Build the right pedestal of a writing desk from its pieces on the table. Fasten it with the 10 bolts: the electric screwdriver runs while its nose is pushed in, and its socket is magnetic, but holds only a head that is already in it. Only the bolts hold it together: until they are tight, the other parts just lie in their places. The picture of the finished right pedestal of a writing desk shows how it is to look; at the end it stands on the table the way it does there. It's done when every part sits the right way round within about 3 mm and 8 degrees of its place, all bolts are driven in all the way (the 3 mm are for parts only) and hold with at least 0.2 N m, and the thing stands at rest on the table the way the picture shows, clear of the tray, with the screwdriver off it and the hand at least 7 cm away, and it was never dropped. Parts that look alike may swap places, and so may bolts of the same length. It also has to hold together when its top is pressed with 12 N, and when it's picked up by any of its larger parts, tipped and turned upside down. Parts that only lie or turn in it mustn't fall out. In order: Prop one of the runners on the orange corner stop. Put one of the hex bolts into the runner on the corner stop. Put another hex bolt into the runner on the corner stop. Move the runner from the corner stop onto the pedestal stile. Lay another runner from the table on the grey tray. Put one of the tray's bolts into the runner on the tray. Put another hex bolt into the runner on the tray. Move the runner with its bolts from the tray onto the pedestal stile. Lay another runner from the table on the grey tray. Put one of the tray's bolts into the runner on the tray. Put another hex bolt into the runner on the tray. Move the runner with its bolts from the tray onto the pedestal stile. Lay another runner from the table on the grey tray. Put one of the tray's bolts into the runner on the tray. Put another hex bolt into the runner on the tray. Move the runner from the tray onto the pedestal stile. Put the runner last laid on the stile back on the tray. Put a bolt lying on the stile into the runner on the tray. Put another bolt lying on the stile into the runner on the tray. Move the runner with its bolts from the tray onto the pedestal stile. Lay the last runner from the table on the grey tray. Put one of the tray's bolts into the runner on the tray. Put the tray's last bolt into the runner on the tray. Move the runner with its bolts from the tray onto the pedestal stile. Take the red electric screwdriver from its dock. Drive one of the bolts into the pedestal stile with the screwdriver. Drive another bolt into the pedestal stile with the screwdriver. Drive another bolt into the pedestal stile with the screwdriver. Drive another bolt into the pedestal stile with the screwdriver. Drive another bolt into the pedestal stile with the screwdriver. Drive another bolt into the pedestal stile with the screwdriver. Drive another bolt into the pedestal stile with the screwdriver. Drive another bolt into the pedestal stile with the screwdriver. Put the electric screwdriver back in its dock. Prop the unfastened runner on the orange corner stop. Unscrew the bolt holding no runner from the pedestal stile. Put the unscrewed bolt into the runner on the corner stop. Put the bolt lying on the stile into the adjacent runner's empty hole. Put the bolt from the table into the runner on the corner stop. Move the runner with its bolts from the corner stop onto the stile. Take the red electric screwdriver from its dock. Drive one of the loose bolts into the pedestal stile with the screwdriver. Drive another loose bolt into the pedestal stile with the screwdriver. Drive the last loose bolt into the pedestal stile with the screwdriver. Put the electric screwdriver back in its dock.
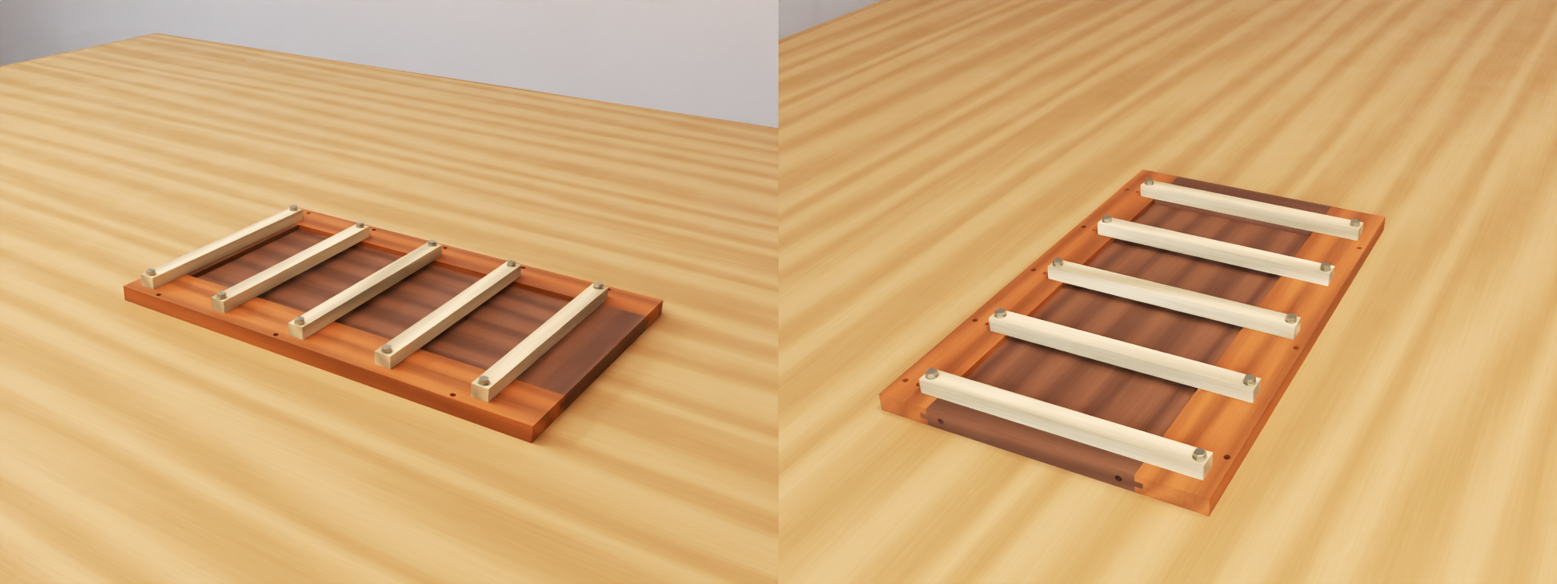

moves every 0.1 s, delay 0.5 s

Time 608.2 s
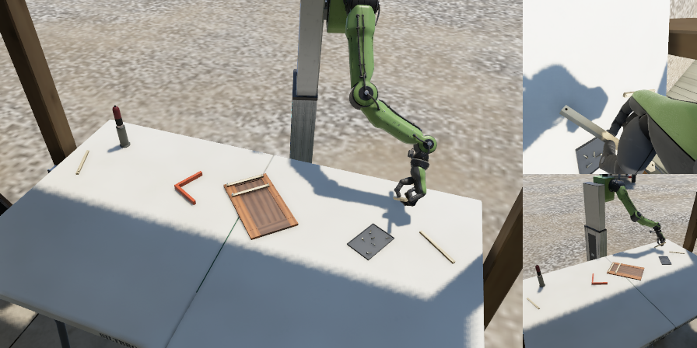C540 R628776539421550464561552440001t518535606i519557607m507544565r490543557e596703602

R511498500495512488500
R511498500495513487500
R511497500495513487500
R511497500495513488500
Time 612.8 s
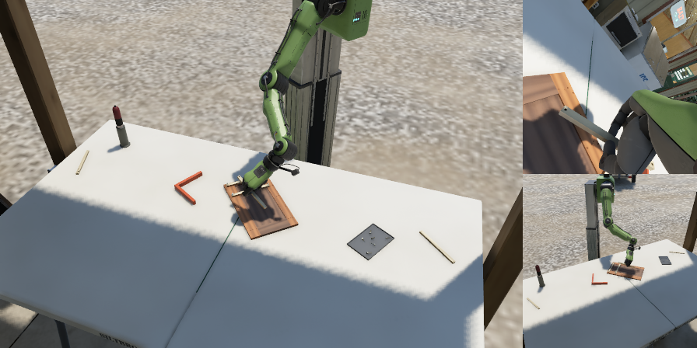C540 R493774550470592525425494434001t518535606i519556607m507544565r490543557e515701622

R508500496500499499500 B555501516
R506499498500499499500 B561501516
B564501516
R503500499 B565501517
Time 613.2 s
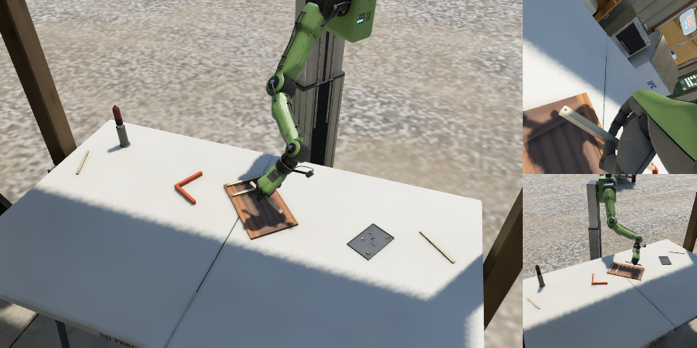C540 R506773539471593523430496429001t518535606i519556607m507544565r490543557e522702616

R502500499 B564501517
B560501517
R499499501 B554501515
R497499502 B547501512
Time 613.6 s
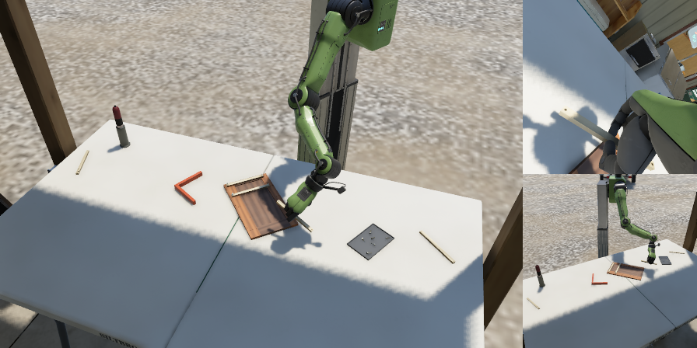C540 R535773511471593522435497424001t518535606i519556607m507544565r490543557e547702587

R495499503499501500500 B538500509
R493500504 B526500506
R492500504500501501500 B514500504
R493500504
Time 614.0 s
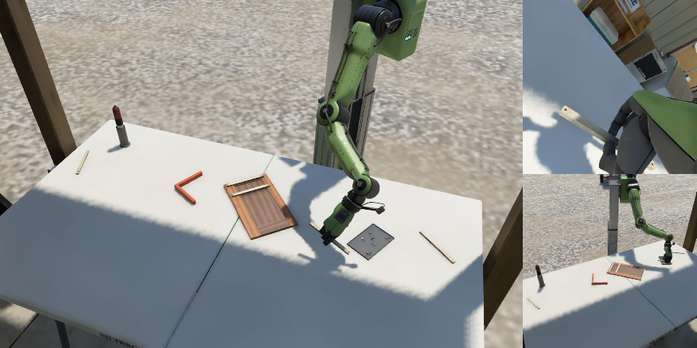C540 R561773487470593520439498421001t518535606i519556607m507544565r490543557e568702564

R493499503499501500500t501503499
R495500503499501500500
R498500501
hold
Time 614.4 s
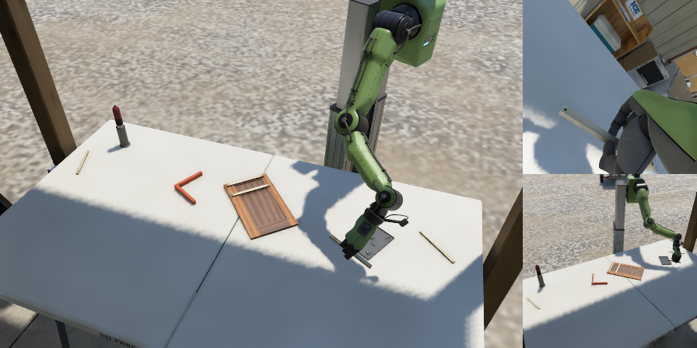C540 R571774477468593520440497420001t518535606i519556607m507544565r490543557e577702554

R500500499
hold
hold
hold
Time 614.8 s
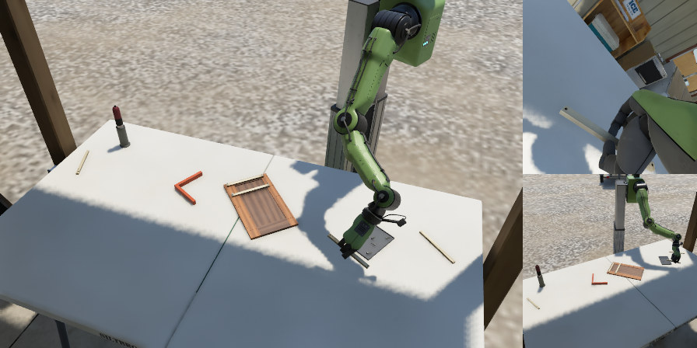C540 R568774478468593519439496421001t518534606i519556607m507544565r490543557e576702555

hold
hold
hold
R501501502499502499500
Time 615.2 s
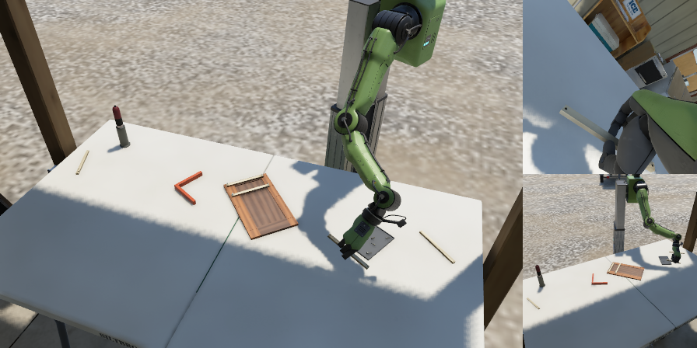C540 R568774478468593519439496421001t518534606i519556607m507544565r490543557e576702555

R503503505499505499500
R505506509498509498500
R507508512496513497500
R509510515495516496500
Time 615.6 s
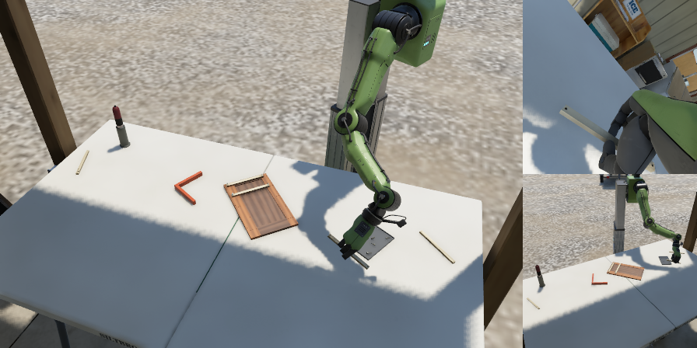C540 R568774478468593519439496421001t518534606i519556607m507544565r490543557e576702555

R510510516495517496500
R510510516495518497500
R510510517495518497500
R510510517494518498500
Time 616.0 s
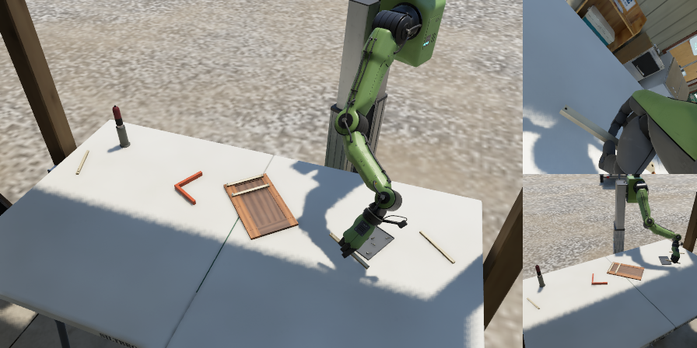C540 R570776482474595520429495430001t518534606i519556607m507544565r490543557e578703556

R510510516494517498500
R510511516494517498500
R510510517495518499500
R510510518495518499500
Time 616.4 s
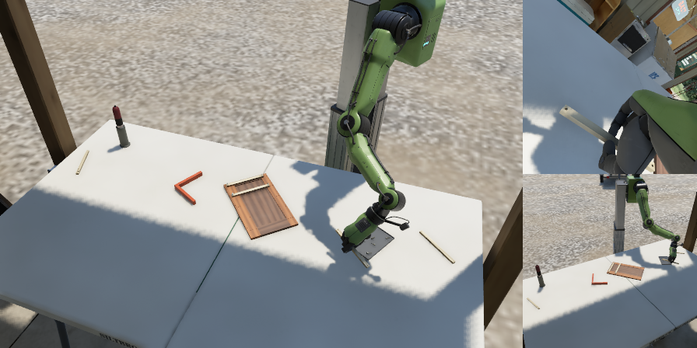C540 R575781489484597517413494451001t518534606i519556607m507544565r490543557e580706558

R510510517494517499500
R510510517494516500500
R509509515494515500500
R508507512495513500500
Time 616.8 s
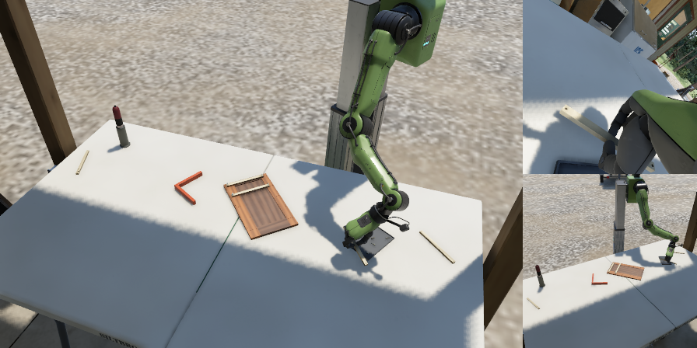C540 R579785496491599512403494477001t518534606i519556607m507544565r490543557e584709561

R505505508497509500500
R503503505499505500500
Ri500497499
hold
